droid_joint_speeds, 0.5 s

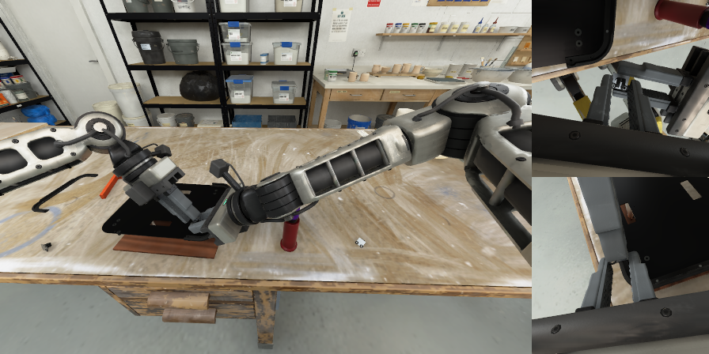R joints 101 28 -115 120 -146 26 67, 406 77 148, 34 74 -57, 91 -42 0, 20. L joints 84 44 -81 97 -62 80 26, 415 95 167, -25 -51 -82, -34 -75 57, 19. Torso joints 340. Base. Head -11 37. Camera 125 -17 467, 78 -15 -60, -19 -98 0

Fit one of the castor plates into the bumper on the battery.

[0.00, 0.00, 0.00, 0.00, 0.00, 0.00, 0.00, 0.85, 0.00, 0.00, 0.00, 0.00, 0.00, 0.00, 0.00, 0.94, 0.000, 0.000, 0.000, 0.000, 0.00, 0.00]
